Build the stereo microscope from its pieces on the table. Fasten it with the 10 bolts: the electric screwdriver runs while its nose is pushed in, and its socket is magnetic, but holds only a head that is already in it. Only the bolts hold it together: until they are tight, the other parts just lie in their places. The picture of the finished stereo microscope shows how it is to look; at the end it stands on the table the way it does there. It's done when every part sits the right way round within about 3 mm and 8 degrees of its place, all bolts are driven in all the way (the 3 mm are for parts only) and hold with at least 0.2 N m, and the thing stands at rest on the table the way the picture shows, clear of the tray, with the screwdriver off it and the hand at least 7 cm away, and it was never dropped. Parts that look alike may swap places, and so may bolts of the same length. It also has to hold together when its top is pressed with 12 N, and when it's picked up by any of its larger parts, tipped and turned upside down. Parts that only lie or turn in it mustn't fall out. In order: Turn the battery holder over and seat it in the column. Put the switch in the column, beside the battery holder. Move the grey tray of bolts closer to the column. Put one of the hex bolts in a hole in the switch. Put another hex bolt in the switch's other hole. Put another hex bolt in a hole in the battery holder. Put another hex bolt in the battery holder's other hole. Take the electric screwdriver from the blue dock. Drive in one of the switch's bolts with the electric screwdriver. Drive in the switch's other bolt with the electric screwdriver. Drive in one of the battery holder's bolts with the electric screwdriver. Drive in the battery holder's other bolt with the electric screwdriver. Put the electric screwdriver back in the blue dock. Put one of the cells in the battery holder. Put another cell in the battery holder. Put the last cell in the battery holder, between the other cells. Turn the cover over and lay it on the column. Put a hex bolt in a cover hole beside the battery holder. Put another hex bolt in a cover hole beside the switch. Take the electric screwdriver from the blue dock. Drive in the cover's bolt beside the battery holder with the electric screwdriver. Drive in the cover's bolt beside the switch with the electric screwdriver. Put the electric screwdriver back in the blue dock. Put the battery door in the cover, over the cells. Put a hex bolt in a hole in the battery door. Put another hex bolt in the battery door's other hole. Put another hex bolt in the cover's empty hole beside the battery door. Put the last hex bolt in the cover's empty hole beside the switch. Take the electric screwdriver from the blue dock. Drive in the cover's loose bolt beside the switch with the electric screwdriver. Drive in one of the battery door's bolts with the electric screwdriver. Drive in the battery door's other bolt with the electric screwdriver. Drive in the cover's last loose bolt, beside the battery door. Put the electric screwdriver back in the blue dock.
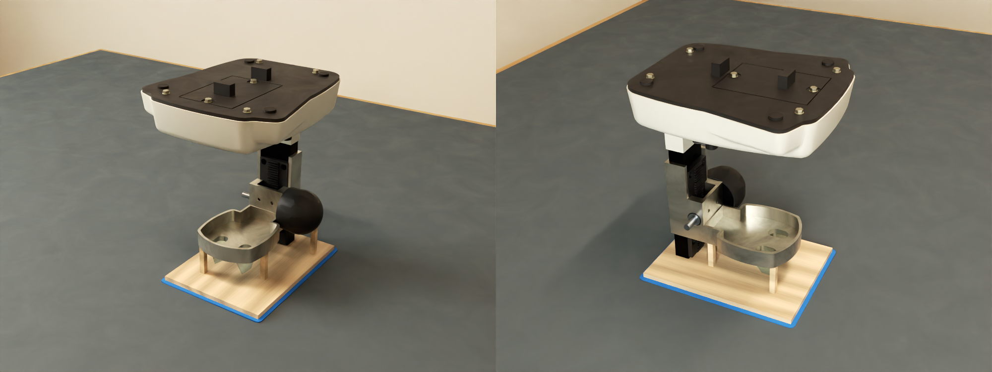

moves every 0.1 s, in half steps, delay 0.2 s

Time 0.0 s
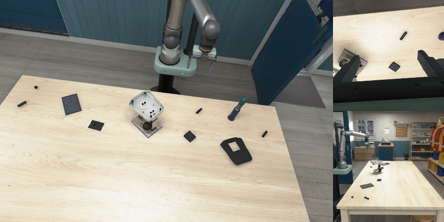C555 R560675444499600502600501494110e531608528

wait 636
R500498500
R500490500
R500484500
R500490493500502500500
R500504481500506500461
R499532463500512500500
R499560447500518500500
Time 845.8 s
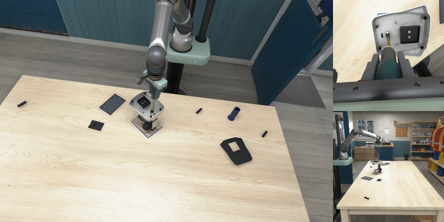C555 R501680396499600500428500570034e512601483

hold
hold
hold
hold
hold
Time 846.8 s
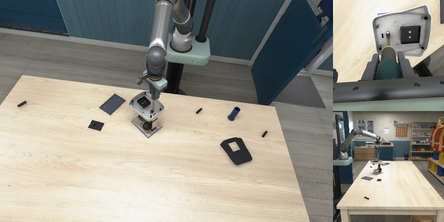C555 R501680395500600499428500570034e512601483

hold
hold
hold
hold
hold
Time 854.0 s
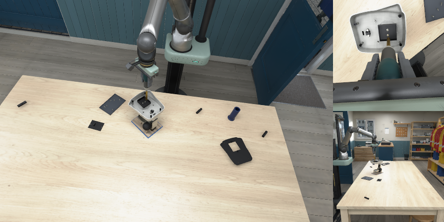C555 R491676410500600499428501570034e511593495

hold
hold
hold
hold
hold
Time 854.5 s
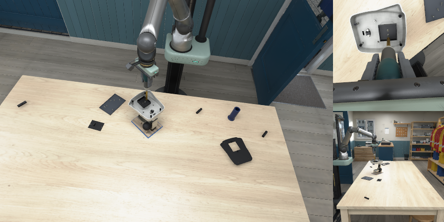C555 R491676409500600499428501570034e511593495

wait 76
R499498498
R495498496
R493498492
R489498490
R489498490
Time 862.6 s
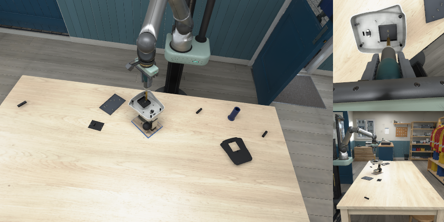C555 R491676409500600498428501570034e510594495

R493498492
hold
R500502500
R500504500
R498504501
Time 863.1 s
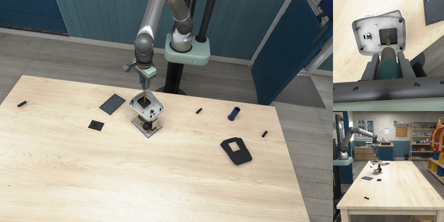C555 R489676407500600499428501570034e509595493

R500504500
R500502500
hold
hold
R499502498
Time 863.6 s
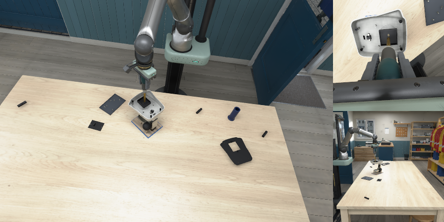C555 R489677407500600499428501570034e509596492

hold
R498502497
hold
R496502498
hold
hold
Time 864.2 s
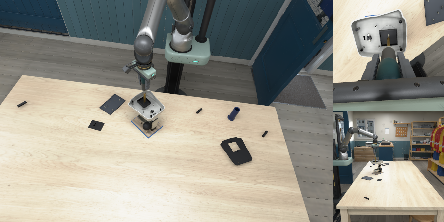C555 R488677406500600499428501570034e508596492

R500498500
hold
R500494500
R500492500
R500492500
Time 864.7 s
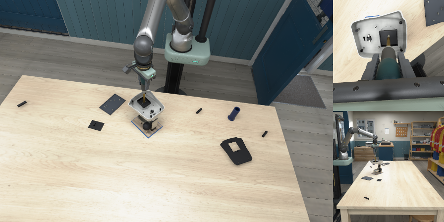C555 R488677406500600499428501570034e508596492

R503492501
R506490506
R510492513
R514494515
R513496513
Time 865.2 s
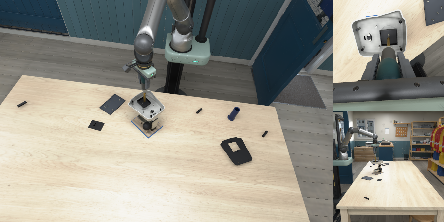C555 R489675407500600499428501570034e509596493

R508496509
hold
hold
hold
hold
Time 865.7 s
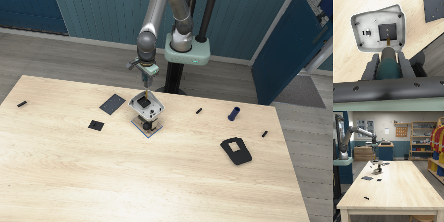C555 R491675409500600498428501570034e511593495

hold
hold
hold
hold
hold
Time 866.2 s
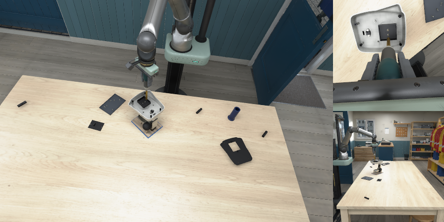C555 R491675409500600499428501570034e511593495

hold
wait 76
R499500498
R497500495
R493500492
R491500489
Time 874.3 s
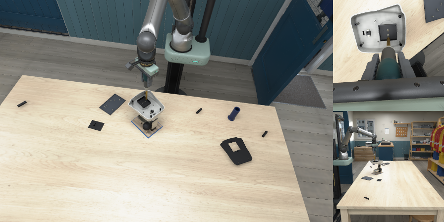C555 R491675409500600498428501570034e510594495

R490502487
R492502491
hold
R500502500
R500506500
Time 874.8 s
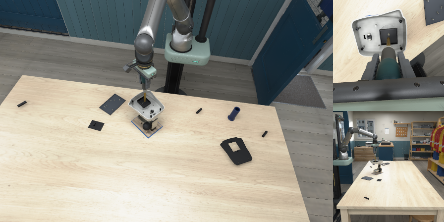C555 R489676407500600499428501570034e509596492

R500506500
R500504500
hold
hold
R499502498
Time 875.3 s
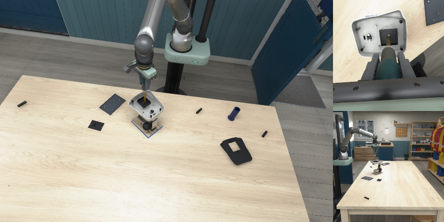C555 R489677407499600498428501570034e509596492

hold
R499502498
R499502498
R498502497
hold
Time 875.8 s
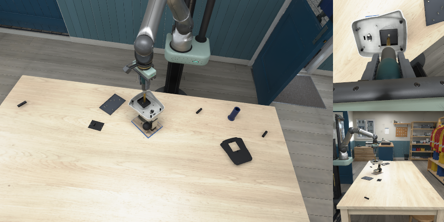C555 R489677406500600499428501570034e509596492

hold
hold
R500500500
R500498500
R500496500
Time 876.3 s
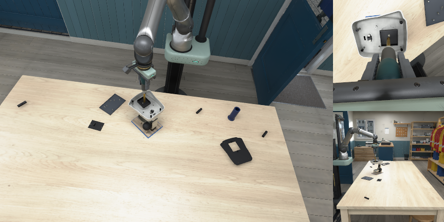C555 R488677406500600499428501570034e508597491

R501492502
R504488507
R509490511
R514494515
R514496515
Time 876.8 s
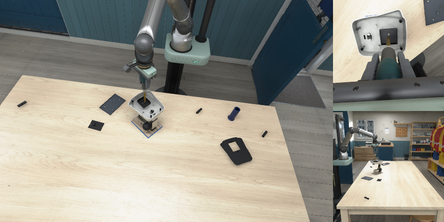C555 R489675407499600498428501570034e509596492

hold
R504498502
hold
hold
hold
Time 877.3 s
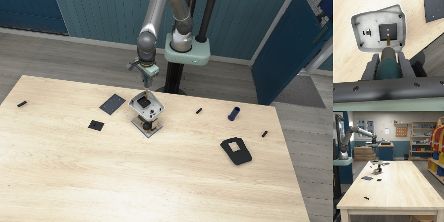C555 R491675409500600499428501570034e511593495

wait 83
R497498499
R496500498
R492502495
R491502493
R493502492
R495502496
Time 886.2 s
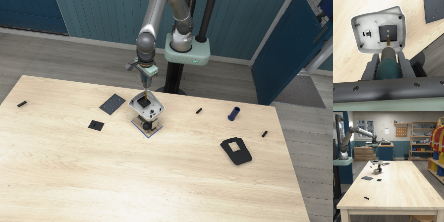C555 R490675408500600499428501570034e510594494

R497502499
hold
R500500500
hold
hold
hold
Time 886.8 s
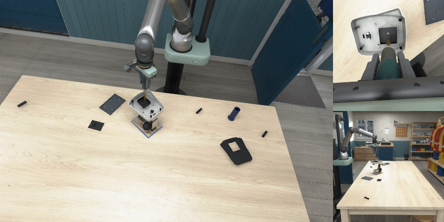C555 R489676408500600499428501570034e509595493

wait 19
R500500500
R500502500
R500504500
hold
hold
hold
hold
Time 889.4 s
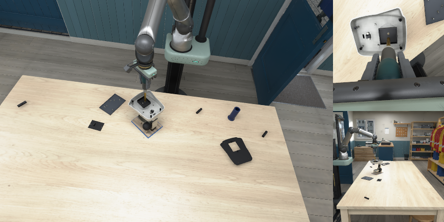C555 R489677408500600499428501570034e509595493

hold
hold
hold
hold
hold
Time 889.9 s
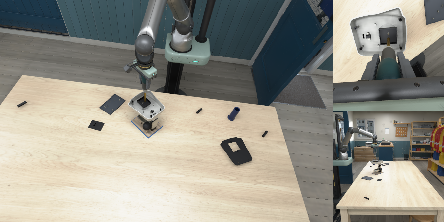C555 R489677408500600499428501570034e509595493

hold
R499500498
hold
hold
R499500498
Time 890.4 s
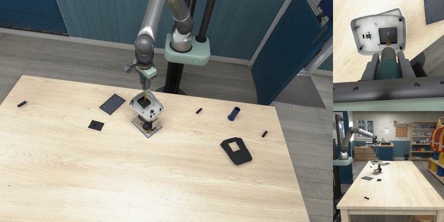C555 R489677408500600499428501570034e509595493

hold
R499500498
hold
hold
hold
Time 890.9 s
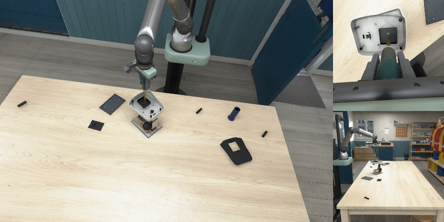C555 R489677407500600499428501570034e509596493

hold
hold
hold
hold
hold
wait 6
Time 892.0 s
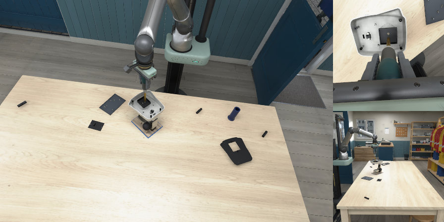C555 R489677407500600499428501570034e509596493

hold
hold
hold
hold
hold
hold
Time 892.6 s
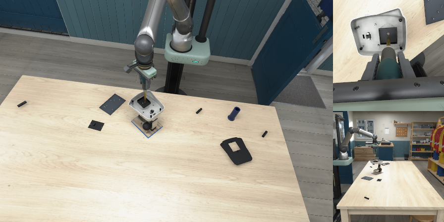C555 R489677407500600499428501570034e509596493

hold
hold
R499504498
R499510498
R499512498e501510502
R499510498
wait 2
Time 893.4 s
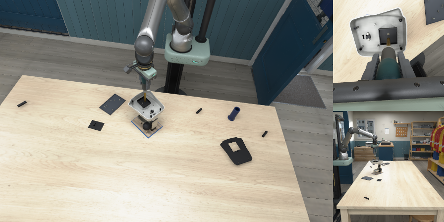C555 R489678407500600499428500570034e509597492

hold
hold
hold
hold
hold
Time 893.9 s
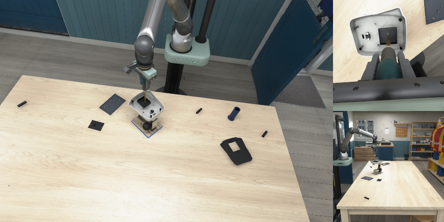C555 R489678408500600500428500570034e509597492

hold
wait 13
R497510495
R496512493
hold
R497512495
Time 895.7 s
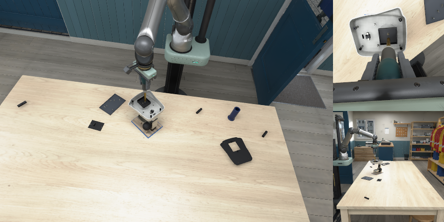C555 R489678407500600500428500570034e509597492

hold
hold
hold
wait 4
R498514497
hold
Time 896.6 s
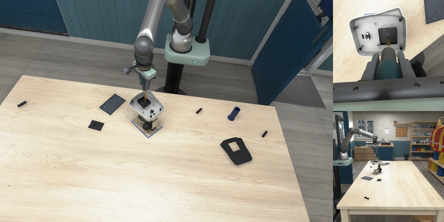C555 R489678407500600500428500570034e509598492

R497512495
hold
hold
hold
hold
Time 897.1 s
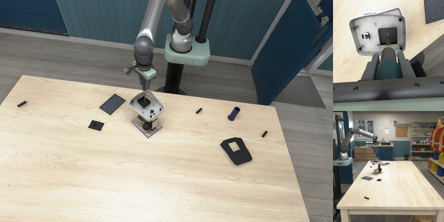C555 R489678407500600501428500570034e508598491

R499514494
hold
hold
R497512495
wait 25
R499508494
R500504496
R498496497
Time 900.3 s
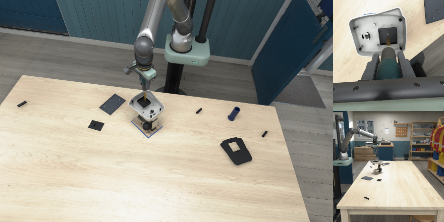C555 R489678407500600501428500570034e509598491

R500488500
R504482502
R511484510
R513492513
R508500509
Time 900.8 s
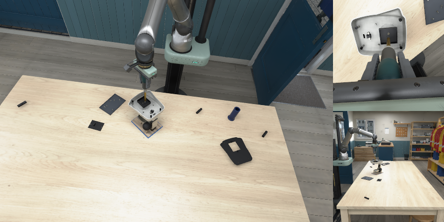C555 R490675408499600498428501570034e510595494

hold
R503498501
hold
hold
hold
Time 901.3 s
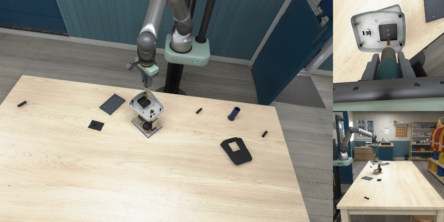C555 R491675409500600498428501570034e511595495

hold
hold
hold
hold
hold
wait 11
